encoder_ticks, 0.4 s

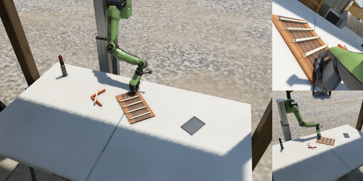R joints 2 36 77 -91 106, 359 -528 14, 0 -1 -100, -37 -93 1, 0, tips 13 40 105, 23 51 107, 6 44 76, -10 41 68. Torso joints 764. Base. Camera 821 -1827 1197, -25 72 -65, 95 32 -1
2076,2456,2920,1008,3253,0,13,40,105,23,51,107,6,44,76,-10,41,68,764,0,0,2048

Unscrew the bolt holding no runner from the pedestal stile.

2075,2456,2919,1009,3254,0,11,35,106,24,57,107,6,44,76,-10,41,67,763,0,0,2048
